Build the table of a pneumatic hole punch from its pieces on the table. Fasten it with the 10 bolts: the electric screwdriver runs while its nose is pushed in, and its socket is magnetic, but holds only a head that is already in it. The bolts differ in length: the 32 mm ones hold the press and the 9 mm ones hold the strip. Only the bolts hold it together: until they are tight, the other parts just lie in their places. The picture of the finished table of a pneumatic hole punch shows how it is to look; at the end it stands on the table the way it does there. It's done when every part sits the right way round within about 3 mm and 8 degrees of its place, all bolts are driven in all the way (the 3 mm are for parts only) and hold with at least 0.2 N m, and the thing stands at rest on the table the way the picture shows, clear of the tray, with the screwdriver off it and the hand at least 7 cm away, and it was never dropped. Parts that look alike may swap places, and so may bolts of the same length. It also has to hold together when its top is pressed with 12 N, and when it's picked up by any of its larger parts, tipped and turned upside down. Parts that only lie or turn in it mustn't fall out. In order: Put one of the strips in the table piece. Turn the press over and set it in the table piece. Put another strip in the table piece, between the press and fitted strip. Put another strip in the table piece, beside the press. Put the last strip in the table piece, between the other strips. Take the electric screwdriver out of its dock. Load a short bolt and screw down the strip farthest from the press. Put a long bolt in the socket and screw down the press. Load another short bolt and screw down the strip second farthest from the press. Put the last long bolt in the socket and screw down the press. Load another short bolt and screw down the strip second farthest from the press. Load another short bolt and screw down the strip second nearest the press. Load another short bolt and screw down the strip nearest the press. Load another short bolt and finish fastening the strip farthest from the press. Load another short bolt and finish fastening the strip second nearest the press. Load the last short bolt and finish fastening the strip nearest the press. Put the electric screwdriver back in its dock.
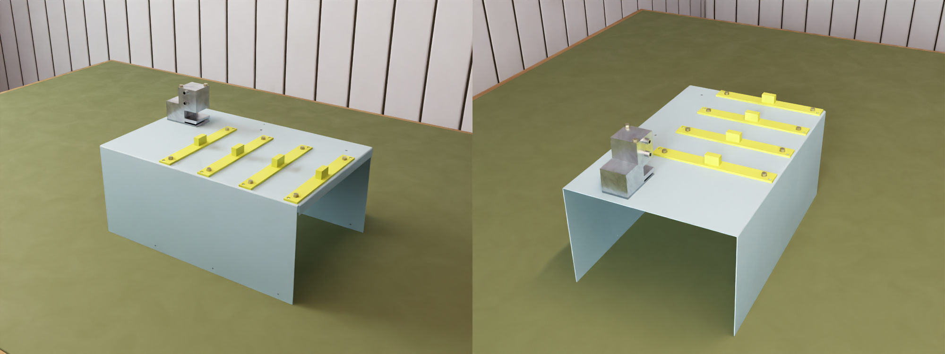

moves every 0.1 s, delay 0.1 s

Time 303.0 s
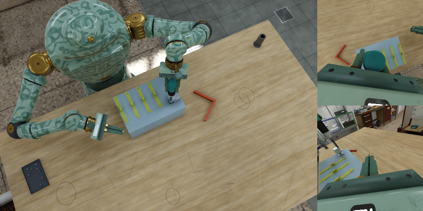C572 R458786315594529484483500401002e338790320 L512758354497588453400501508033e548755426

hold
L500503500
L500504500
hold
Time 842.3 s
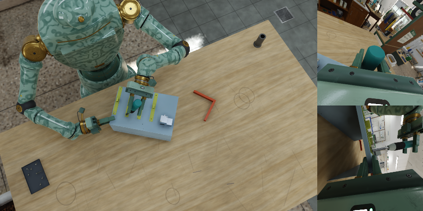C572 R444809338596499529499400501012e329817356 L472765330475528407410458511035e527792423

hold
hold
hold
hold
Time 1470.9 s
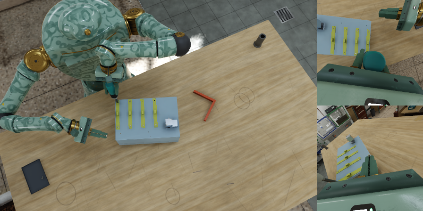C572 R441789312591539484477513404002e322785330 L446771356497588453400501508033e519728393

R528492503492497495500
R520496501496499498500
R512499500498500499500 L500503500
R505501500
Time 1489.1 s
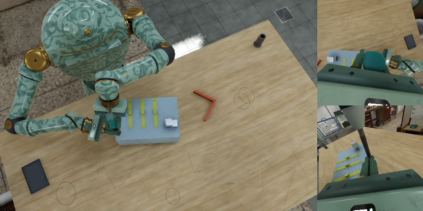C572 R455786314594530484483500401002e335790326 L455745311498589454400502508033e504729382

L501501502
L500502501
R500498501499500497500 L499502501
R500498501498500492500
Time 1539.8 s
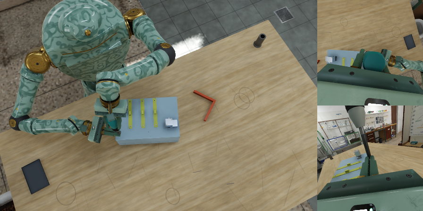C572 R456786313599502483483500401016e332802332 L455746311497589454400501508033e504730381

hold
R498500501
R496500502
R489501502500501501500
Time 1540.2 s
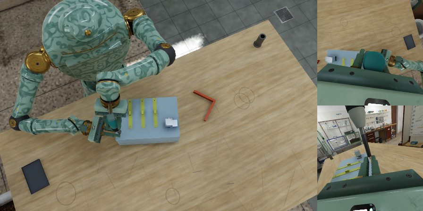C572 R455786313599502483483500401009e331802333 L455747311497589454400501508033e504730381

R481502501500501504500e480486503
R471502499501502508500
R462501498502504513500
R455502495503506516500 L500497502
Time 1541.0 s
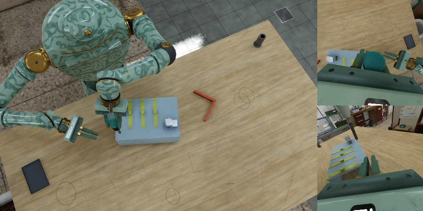C572 R426789310590535473472498404009e307777340 L456746313497589454400501508033e506729382

R448503493504507521500 L524506533e533506520
R446503493503506521500 L525507536
R446502494503506521500 L527508536
R447503495504507521500 L529510537
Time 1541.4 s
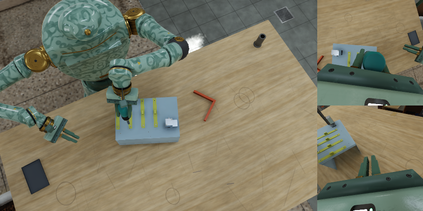C572 R404790307572561467464493407009e297764350 L466749325497588453400501508033e520732391

R447503495504507521500 L530509537
R450503495504507520500 L531509538
R455501495503506518500e496497508 L532509537e528514536
R465500497502504514500 L531511535
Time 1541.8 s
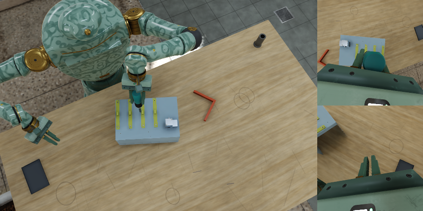C572 R381791304548581465458486411009e292757358 L478754341497588453400501508033e534735406

R477499498502503509500 L528515533
R487498499501502505500 L521514529
L514514522
L508513513
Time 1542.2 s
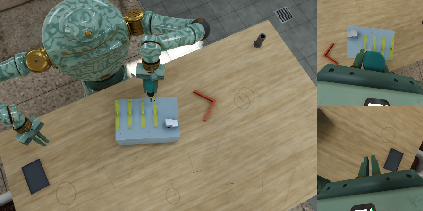C572 R371791303534587465456482412009e292756360 L490760355497588453400501508033e543743421

L504510506
L501504502
hold
L499499501
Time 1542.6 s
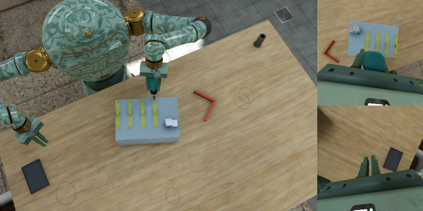C572 R370791303534587465456482412009e292756360 L493764358497589454400501508033e546746425

hold
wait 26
L500499501
L501501502
L501504502
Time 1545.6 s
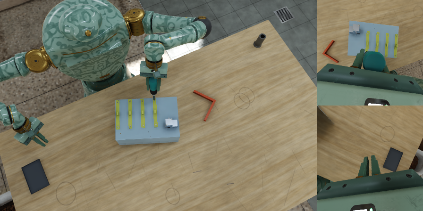C572 R370791303534587465456482412009e292756360 L493765358497589454400501508033e546746425

L501507502
L500506502
L499504502
L499502501
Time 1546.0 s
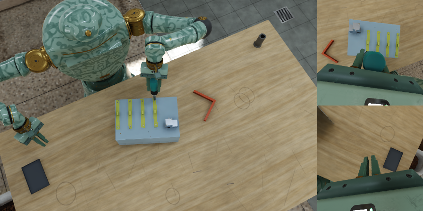C572 R370791303534587465456482412009e292756360 L493768359497589454400501508033e546748426

hold
L500500501
hold
L500500501
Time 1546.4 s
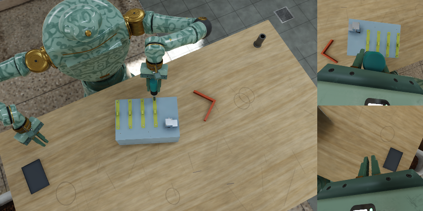C572 R370791303534587465456482412009e292756360 L493769359497589454400501508033e546749426

L500500501
hold
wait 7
L500499501
L500500501
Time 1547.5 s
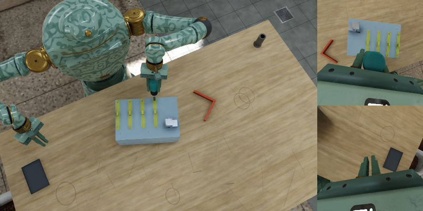C572 R370791303534587465456482412009e292756360 L493769359497589454400500508033e547749426

L500501501
hold
hold
hold
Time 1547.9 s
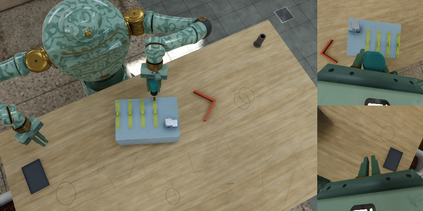C572 R370791303534587465456482412009e292756360 L493770359496589454400500508033e547749427

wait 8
L500501501
L500502501
L500504501
L500505500
L500504500
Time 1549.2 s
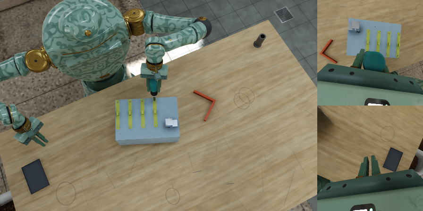C572 R370791303534587465456482412009e292756360 L493771359497588454400501508033e547750427

hold
L500503500
L500504501
hold
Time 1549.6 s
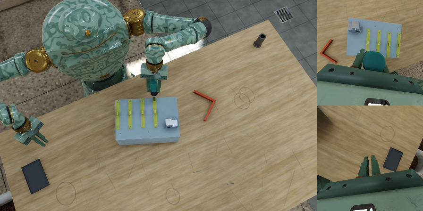C572 R370791303534587465456482412009e292756360 L493771359497588453400501508033e547750427

hold
hold
L500504500
hold
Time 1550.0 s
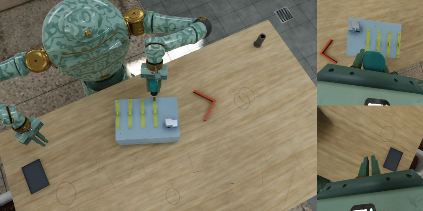C572 R370791303534587465456482412009e292756360 L493771359497588453400501508033e547750427

hold
hold
hold
hold
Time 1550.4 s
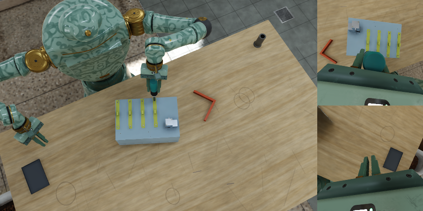C572 R370791303534587465456482412009e292756360 L493771359497588453400501508033e547750427

hold
hold
hold
L500503500
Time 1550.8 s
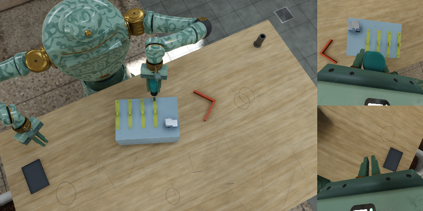C572 R370791303534587465456482412009e292756360 L493771359497588453400501508033e547750427

hold
L499504500
hold
R500500500
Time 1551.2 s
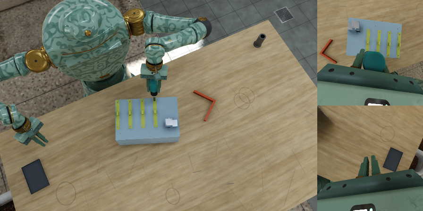C572 R370791303534587465456482412009e292756360 L493771359497588453400501508033e547750427

L500503500
hold
hold
hold
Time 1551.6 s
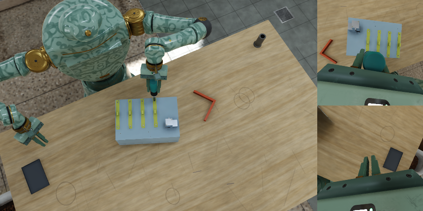C572 R370791303534587465456482412009e292756360 L493771359497588454400501508033e547750427

hold
hold
L500504500
hold
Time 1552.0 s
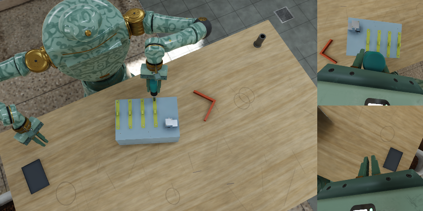C572 R370791303534587465456482412009e292756360 L493772359497588454400501508033e547750427

hold
hold
L499504501
hold
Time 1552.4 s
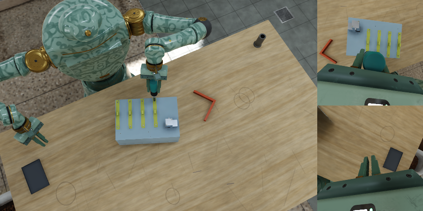C572 R370791303534587465456482412009e292756360 L493772359497588453400501508033e547750427

L500504500
hold
hold
hold
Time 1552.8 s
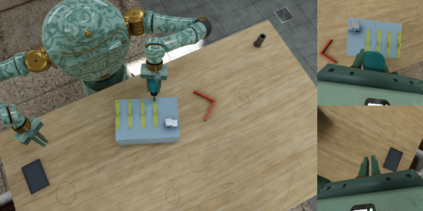C572 R370791303534587465456482412009e292756360 L493772359497588453400501508033e547751427

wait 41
L500502500
L500500500
L500498500
L500497500
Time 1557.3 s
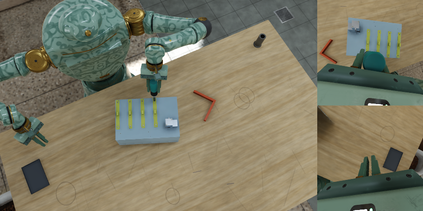C572 R370791303534587465456482412009e292756360 L493771359497589454400501508033e547750427

L500497500
L500497500
L500496501
L500495501
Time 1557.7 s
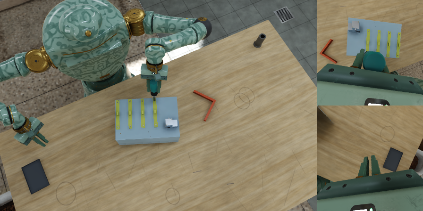C572 R370791303534587465456482412009e292756360 L493771359496589454400500508033e547749426

hold
hold
hold
L500499501
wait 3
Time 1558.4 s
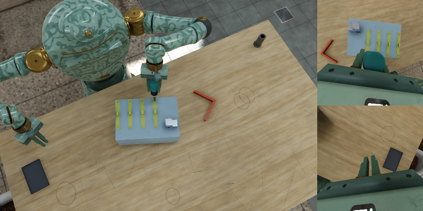C572 R370791303534587465456482412009e292756360 L493770359497589454400501508033e547749427

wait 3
L500498501
L500497501
L500493500
L500489500
L500483501
L500478501
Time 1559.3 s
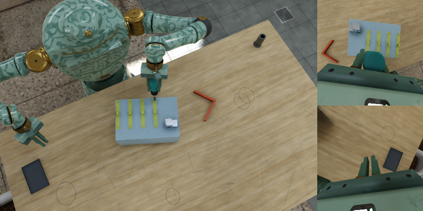C572 R370791303534587465456482412009e292756360 L493768359497589454400501508033e546748426

L500474501
L499472502
L499475501
L499479500
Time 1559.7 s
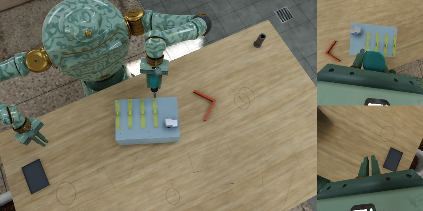C572 R370791303534587465456482412009e292756360 L493757359497589454400501508033e545741426

L499485500
L499490500
L500494500
L500497501
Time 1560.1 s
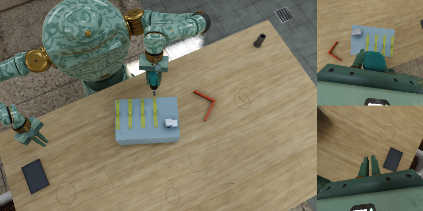C572 R370791303534587465456482412009e292756360 L493751359497589454400501508033e543737425

hold
hold
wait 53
B500508500
B500521500
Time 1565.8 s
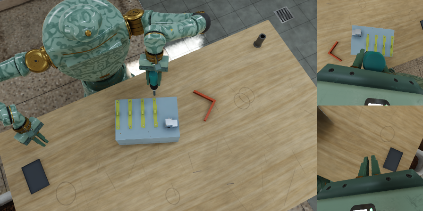C572 R371792303534587465456482412009e293756360 L493750359497589454400501508033e544737426

B500534500
B499541501
B499541500
B500533500
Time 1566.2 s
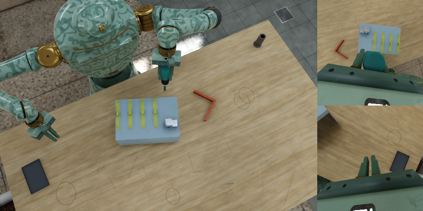C572 R385791310534588465456482412009e303756365 L507751366497589454400501508033e555737431

B500521500
hold
hold
hold
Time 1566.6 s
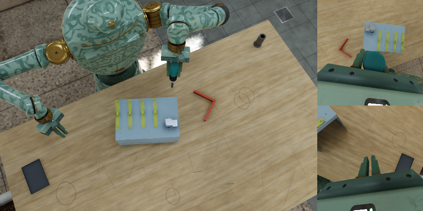C572 R391791313533588465456482412009e312756369 L514751369497589454400501508033e563737435

hold
hold
hold
hold
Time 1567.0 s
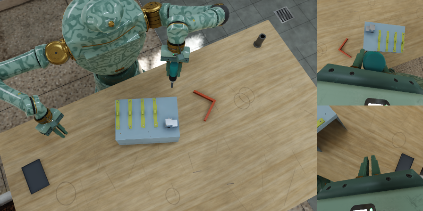C572 R391791313534587465456482412009e312756370 L514751369497589454400501508033e563737435

hold
hold
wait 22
L500497501
L499493501
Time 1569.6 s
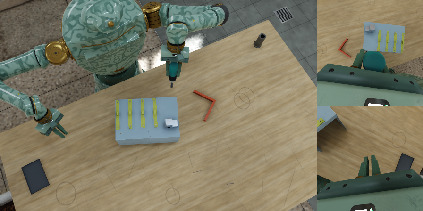C572 R391791313534587465456482412009e312756369 L513751369497589454400501508033e563737435

L501489503
L505486505500499500500
L513488510500497500500
L522493516501495500500
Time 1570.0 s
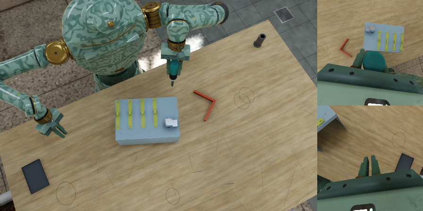C572 R391791313534587465456482412009e312756369 L514747369497589454400501508033e563735436

L531499522501493500500
L539505527501492500500
L542509530502491500500
L543510530502490500500
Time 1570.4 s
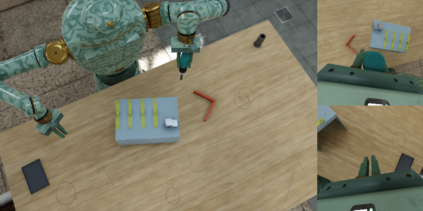C572 R391791313534587465456482412009e312756370 L527747378501589455400500498033e566738449

L543509530502490500500
L543508531501491500500
L543507532501491500500
L544507532501490500500
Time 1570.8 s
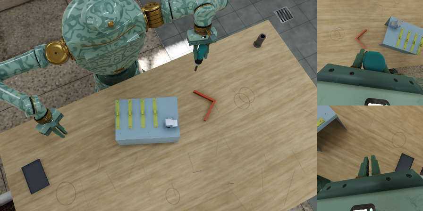C572 R391791313534587465456482412009e312756370 L546751391507590457401500485033e568747466

L544508531501490500500
L543508530501490500500
L543508529501490499500
L543509529501491499500
